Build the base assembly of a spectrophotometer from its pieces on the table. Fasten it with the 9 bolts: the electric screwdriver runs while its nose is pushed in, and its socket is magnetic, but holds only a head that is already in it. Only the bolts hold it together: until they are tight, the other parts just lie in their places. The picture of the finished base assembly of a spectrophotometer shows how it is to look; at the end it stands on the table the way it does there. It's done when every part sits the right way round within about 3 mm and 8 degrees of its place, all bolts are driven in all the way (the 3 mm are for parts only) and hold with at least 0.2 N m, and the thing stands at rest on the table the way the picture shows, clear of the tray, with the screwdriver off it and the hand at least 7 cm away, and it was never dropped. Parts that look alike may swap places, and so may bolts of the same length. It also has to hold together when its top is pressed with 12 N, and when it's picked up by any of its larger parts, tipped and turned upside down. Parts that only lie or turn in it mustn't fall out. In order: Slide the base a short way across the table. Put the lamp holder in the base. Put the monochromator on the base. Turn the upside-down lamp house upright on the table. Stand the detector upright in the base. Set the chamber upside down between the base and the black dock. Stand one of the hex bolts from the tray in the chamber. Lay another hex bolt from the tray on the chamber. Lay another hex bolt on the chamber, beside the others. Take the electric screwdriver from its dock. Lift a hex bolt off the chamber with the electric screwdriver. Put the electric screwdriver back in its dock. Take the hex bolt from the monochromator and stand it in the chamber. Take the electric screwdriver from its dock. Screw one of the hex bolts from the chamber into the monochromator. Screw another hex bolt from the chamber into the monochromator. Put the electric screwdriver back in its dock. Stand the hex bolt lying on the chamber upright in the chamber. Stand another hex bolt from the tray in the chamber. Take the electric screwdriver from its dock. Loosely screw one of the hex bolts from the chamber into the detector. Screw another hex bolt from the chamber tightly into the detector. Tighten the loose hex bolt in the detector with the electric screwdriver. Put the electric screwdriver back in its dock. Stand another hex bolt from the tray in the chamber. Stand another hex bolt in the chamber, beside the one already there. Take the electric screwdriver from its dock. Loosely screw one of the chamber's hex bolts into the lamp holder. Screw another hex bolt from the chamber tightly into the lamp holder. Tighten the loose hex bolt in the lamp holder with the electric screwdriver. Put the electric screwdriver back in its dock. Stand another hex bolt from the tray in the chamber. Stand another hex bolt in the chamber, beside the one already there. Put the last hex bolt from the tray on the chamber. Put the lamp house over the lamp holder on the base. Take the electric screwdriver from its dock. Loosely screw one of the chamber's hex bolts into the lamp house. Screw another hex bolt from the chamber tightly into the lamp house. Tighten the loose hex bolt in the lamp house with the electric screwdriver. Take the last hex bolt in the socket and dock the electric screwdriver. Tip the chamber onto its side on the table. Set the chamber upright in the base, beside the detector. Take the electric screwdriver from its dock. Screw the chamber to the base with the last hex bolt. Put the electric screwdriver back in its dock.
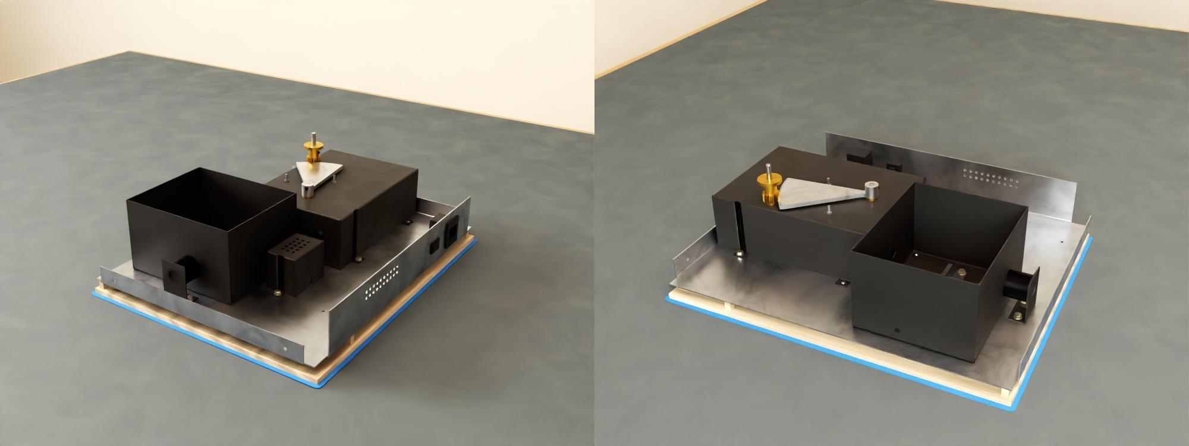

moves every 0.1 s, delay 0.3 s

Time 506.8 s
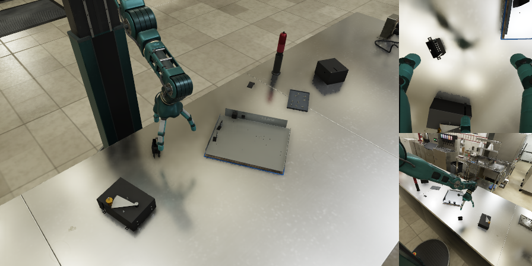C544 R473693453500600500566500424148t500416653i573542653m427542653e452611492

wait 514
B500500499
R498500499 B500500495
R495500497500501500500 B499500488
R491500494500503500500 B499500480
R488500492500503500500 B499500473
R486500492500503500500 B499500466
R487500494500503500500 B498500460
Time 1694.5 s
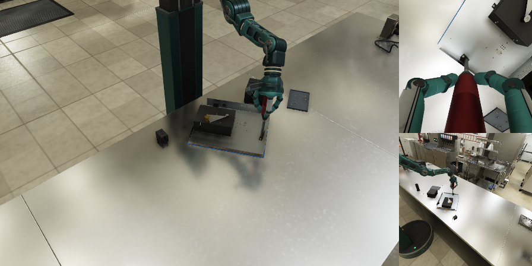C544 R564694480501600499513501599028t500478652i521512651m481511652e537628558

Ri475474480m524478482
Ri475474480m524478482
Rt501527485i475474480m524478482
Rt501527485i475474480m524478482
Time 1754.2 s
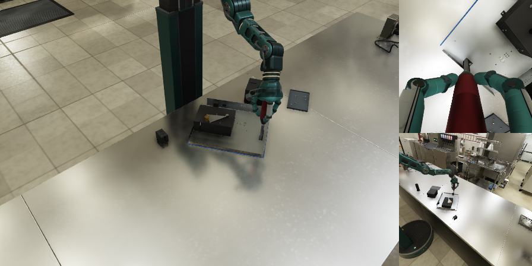C544 R562696477500600500503500600028t500478652i521512651m481511652e537624554

Rt501526486i474473479m522478483
Rt501526486i474473479m522478483
Rt501526486i474473479m522478483
R500497500t501526486i474473479m522478483
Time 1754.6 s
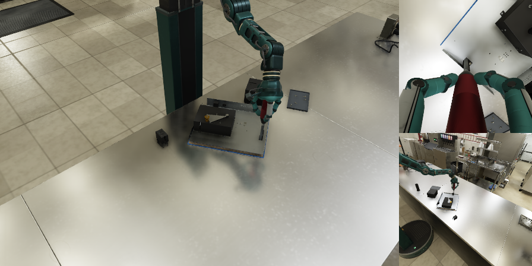C544 R562696477500600500503500600028t500478652i521512651m481511652e536625554

R500494500t501526486i474473479m522478483
R500488500t501526486i474473479m522478483
R500482500t501526486i474473479m522478483
R500482501t501526486i474473479m523478483
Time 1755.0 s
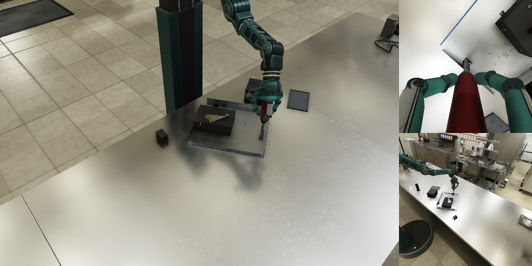C544 R562696478500600500503500600028t500478652i521512651m481511652e536626555

R500484501t501526486i474473479m522478483
R500489500t501526486i474473479m522478483
R500495499t501526486i474473479m522478483
Rt501526486i474473479m522478483
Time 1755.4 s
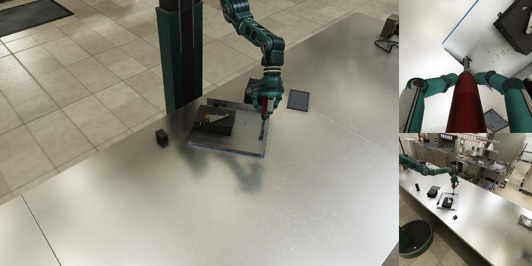C544 R562690478500600500503500600028t500478652i521512651m481511652e536627556

Rt501526486i474473479m522478483
Rt501526486i474473479m522478483
Rt501526486i474473479m522478483
Rt501526486i474473479m522478483
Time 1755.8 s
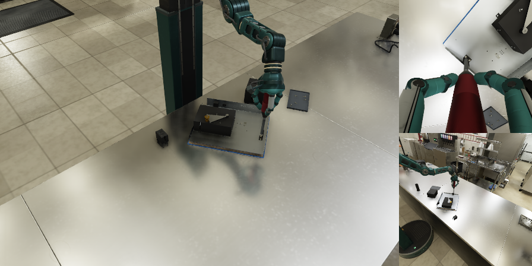C544 R562688477500600500503500600028t500478652i521512651m481511652e536626555

Rt501526486i474473479m522478483
Rt501526486i474473479m522478483
Rt501526486i474473479m522478483
Rt501526486i474473479m522478483
Rt501526486i474473479m522478483
Rt501526486i474473479m522478483
Rt501526486i474473479m522478483
Rt501526486i474473479m522478483
Rt501526486i474473479m522478483
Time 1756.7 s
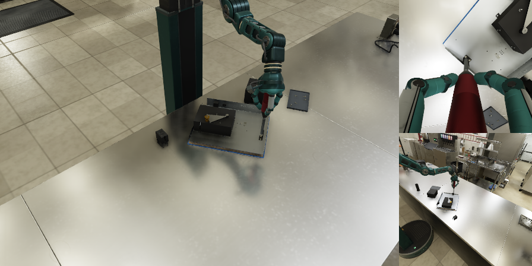C544 R562688477500600500503500600028t500478652i521512651m481511652e536626555

Rt501526486i474473479m522478483
Rt501526486i474473479m522478483
Rt501526486i474473479m522478483
Rt501526486i474473479m522478483
Rt501526486i474473479m522478483
Rt501526486i474473479m522478483
Rt501526486i474473479m522478483
Rt501526486i474473479m522478483
Rt501526486i474473479m522478483
Rt501526486i474473479m522478483
Rt501526486i474473479m522478483
Rt501526486i474473479m522478483
Rt501526486i474473479m522478483
Rt501526486i474473479m522478483
Rt501526486i474473479m522478483
Rt501526486i474473479m522478483
Rt501526486i474473479m522478483
Rt501526486i474473479m522478483
Rt501526486i474473479m522478483
Rt501526486i474473479m522478483
Rt501526486i474473479m522478483
Rt501526486i474473479m522478483
Rt501526486i474473479m522478483
Rt501526486i474473479m522478483
Rt501526486i474473479m522478483
Rt501526486i474473479m522478483
Rt501526486i474473479m522478483
Rt501526486i474473479m522478483
Rt501526486i474473479m522478483
Rt501526486i474473479m522478483
Rt501526486i474473479m522478483
Rt501526486i474473479m522478483
Rt501526486i474473479m522478483
Rt501526486i474473479m522478483
Rt501526486i474473479m522478483
Rt501526486i474473479m522478483
Rt501526486i474473479m522478483
Rt501526486i474473479m522478483
Rt501526486i474473479m522478483
Rt501526486i474473478m522478483
Rt501526486i474473478m522478483
Rt501526486i474473479m522478483
Rt501526486i474473479m522478483
Rt501526486i474473479m522478483
Rt501526486i474473478m522478483
Rt501526486i474473478m522478483
Rt501526486i474473478m522478483
Rt501526486i474473478m522478483
Rt501526486i474473478m522478483
Rt501526486i474473478m522478483
Rt501526486i474473478m522478483
Rt501526486i474473478m522478483
Rt501526486i474473478m522478483
Rt501526486i474473478m522478483
Rt501526486i474473478m522478483
Rt501526486i474473478m522478483
Rt501526486i474473478m522478483
R500497501t501526486i474473478m522478483
R499492501t501526486i474473478m522478483
R497485502t501526486i474473478m522478483
R498477506500499500500t501526486i474473478m522478483
R501473513500497500500t501526486i474473478m522478483
R507479528500493500500t501526486i474473478m522478483
R513489542501489501500t501526486i474473478m522478483
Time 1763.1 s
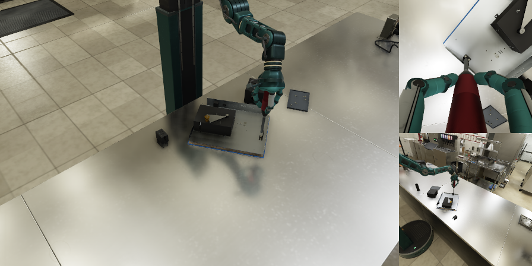C544 R562684478500600500503500600028t500478652i521512651m481511652e535628557

R516494549501488501500t501526486i474473478m522478483
R516494550501487501500t501526486i474473478m522478483
R515495550502487500500t501526486i474473478m522478483
R515495550501488500500t501526486i474473479m522478483
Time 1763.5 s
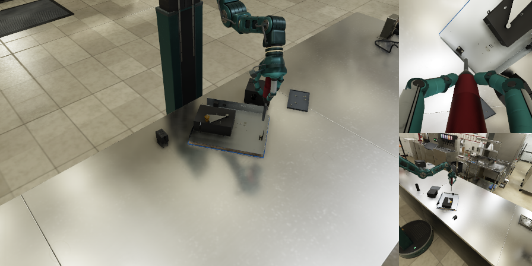C544 R566677491500600500491500600028t500478652i521512651m481511652e535638567

R515495550501488500500t501526486i474473479m522478483
R516495551501488500500t501526486i474473478m522478483
R516495551501489500500t501526486i474473478m522478483
R516496551501489500500t501526486i474473479m522478483
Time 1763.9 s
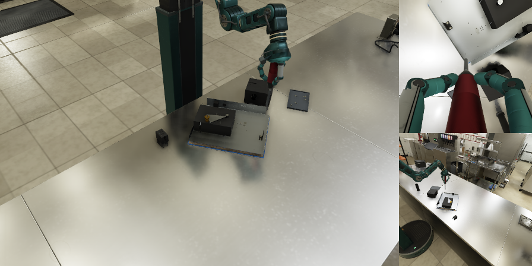C544 R573675512500600500473500596028t500478652i521512651m481511652e535647580

R516496550501489500500t501526486i474473479m522478483
R516496550501489500500t501526486i474473479m522478483
R516496550501488500500t501526486i474473479m522478483
R516495550501488500500t501526486i474473479m522478483
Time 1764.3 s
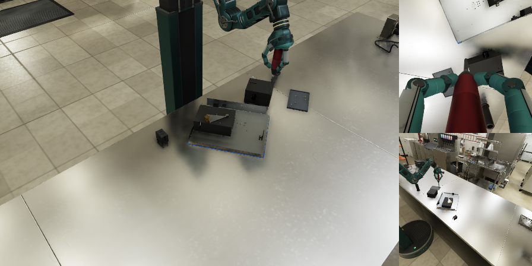C544 R580673534500600500457499590028t500478652i521512651m481511652e535652591

R515494550501487500500t501526485i474473478m522478483
R515494551501487500500t501527485i474473478m522478483
R515494551501487500500t501526486i474473479m522478483
R516494550501486500500t501526486i474473478m522478483
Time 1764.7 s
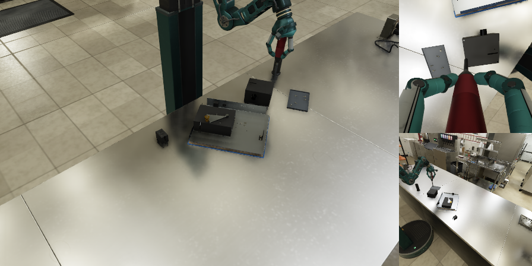C544 R587671555499600501442499581028t500478652i521512651m481511652e535654600

R515494550501486500500t501526486i474473478m522478483
R515494550500486500500t501527485i474473478m522478483
R514494550500486500500t501527485i474473478m522478483
R514494549501486500500t501526486i474473479m522478483
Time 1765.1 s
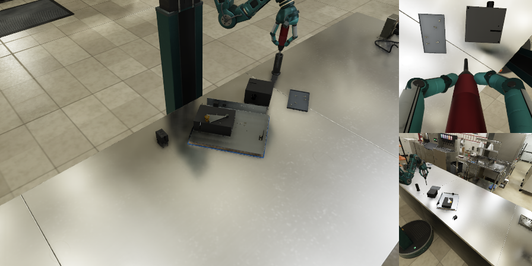C544 R595669577499600501427499568028t500478652i521512651m481511652e537655607

R512494545501488499500t501526486i474473478m522478483
R510496539501489499500t501526486i474473478m522478483
R507502527501492500500t501527485i474473478m522478483
R504507514t501527485i474473478m522478483
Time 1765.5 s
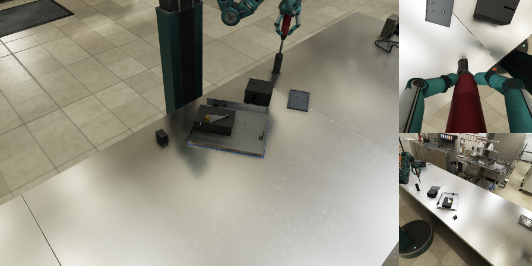C544 R601667598499600500414499551028t500478652i521512651m481511652e540654614

R501506504500499500500t501526486i474473479m522477483
Rt501526486i474473478m522477483
Rt501526486i474473478m522477483
Rt501527485i474473478m522478483
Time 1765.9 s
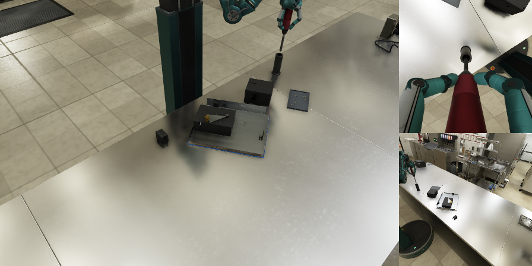C544 R604668608499600500410499543028t500478652i521512651m481511652e539655617

Rt501527485i474473478m522477483
Rt501526486i474473479m522477483
Rt501526486i474473478m522477483
Rt501526486i474473478m522477483
Rt501527485i474473478m522477483
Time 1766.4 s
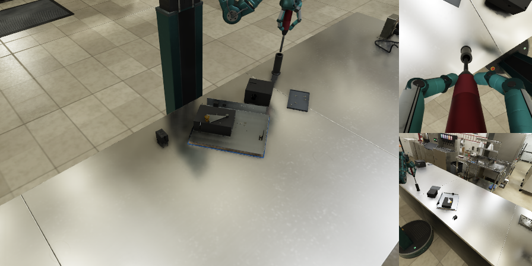C544 R604669607499600500410499543028t500478652i521512651m481511652e539655617

Rt501527485i474473478m522477483
Rt501526486i474473479m522477483
Rt501526486i474473478m522477483
Rt501526486i474473478m522477483
Rt501527485i474473478m522477483
Rt501527485i474473478m522477483
Rt501526486i474473478m522477483
Rt501526486i474473478m522477483
Rt501526486i474473478m522477483
Rt501527485i474473478m522477483
Rt501527485i474473478m522477483
Rt501526486i474473478m522477483
Rt501526486i474473478m522477483
Rt501526486i474473478m522477483
Rt501527485i474473478m522477483
Rt501527485i474473478m522477483
Rt501526486i474473478m522477483
Rt501526486i474473478m522477483
Rt501526486i474473478m522477483
Rt501527485i474473478m522477483
Rt501527485i474473478m522477483
Rt501526486i474473478m522477483
Rt501526486i474473478m522477483
Rt501526486i474473478m522477483
Rt501527485i474473478m522477483
Rt501527485i474473478m522477483
Rt501526486i474473478m522477483
Rt501526486i474473478m522477483
R499504501t501526486i474473478m522477483
R499513501t501527485i474473478m522477483
R499526500t501527485i474473478m522477483
R499538500t501526486i474473478m522477483
R499543499t501526486i474473478m522477483
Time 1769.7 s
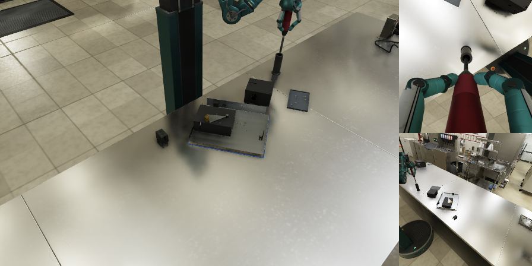C544 R604671608499600500410499543028t500478652i521512651m481511652e537655617

R499541499t501526486i474473478m522477483
R499534500t501527485i474473478m522477483
R500524500t501527485i474473478m522477483
R500516500t501526486i474473478m522477483
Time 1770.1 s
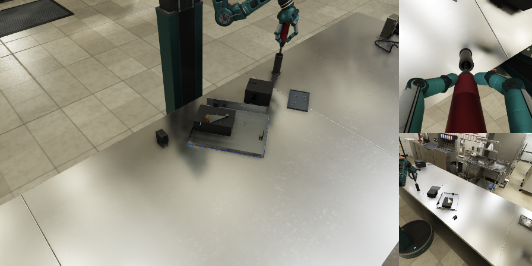C544 R604689607499600500410499543028t500478652i521512651m481511652e528658617

R500511500t501526486i474473478m522477483
R500507500t501526486i474473478m522477483
R500503500t501527485i474473478m522477483
Rt501527485i474473478m522477483
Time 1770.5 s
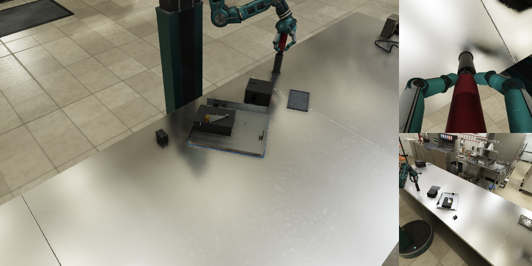C544 R604697607499600500410499543028t500478652i521512651m481511652e525659617

Rt501527485i474473478m522477483
Rt501527485i474473478m522477483
R501501500t501519491i479480486m517484489
Rt500506498i494494497m505495498
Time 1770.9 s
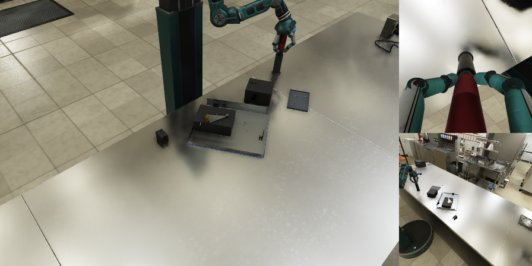C544 R604698608499600500410499543028t500479652i521512651m481511652e525659617

Rt500499500i501500500m499500500
Rt500499500
Rt500498500i501501500m499501500
Rt500498500i501501500m499501500
Rt500494500i505503500m493504500
Rt500493500i506504500m492504499
Rt500494500i506503500m494503500
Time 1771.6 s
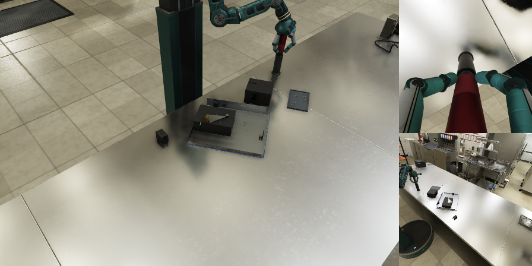C544 R604698608499600500410499543034t500476652i523514652m479512653e525659617

Ri502501500
Rt500496500i501501500m497502500
Rt500493500i504502500m495503500
hold
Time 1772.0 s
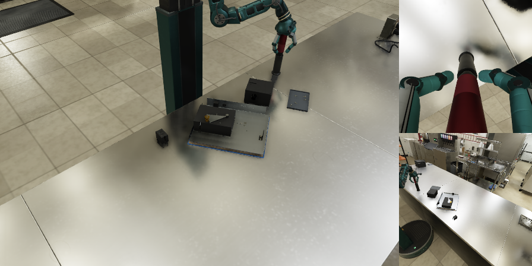C544 R604698608499600500410499543048t500469652i529517652m472516652e525659617

hold
hold
hold
hold
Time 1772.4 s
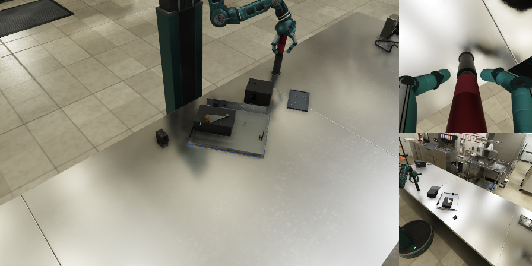C544 R604698608499600500410499543058t500462652i532519652m468519652e525659617

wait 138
R500499500
R500495500
R500490499
R500483499
R500475500
R501464500
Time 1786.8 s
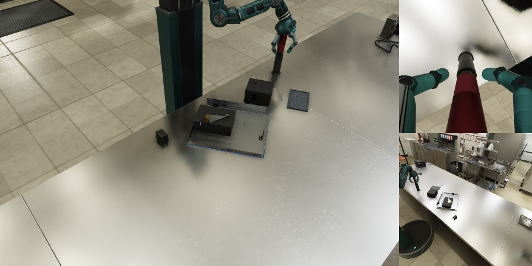C544 R604697608499600500410499543060t500462652i533519652m467519653e525659617

R501456500
R501455500
R501458500
R500466500
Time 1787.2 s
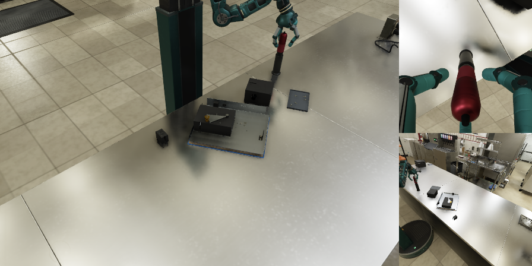C544 R604684607500600500410500543060t500462652i533519652m467519653e531657617

R500476500
R500487500
hold
R499500500
